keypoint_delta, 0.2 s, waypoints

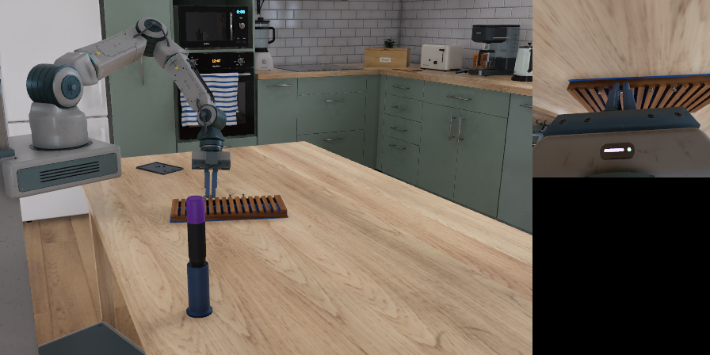R -162 479 1560, 0 91 -42, 99 6 12, 6. Base. Camera 513, 0 27 96, 100 0 0

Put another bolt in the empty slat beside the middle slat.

R501500501486499496515501500
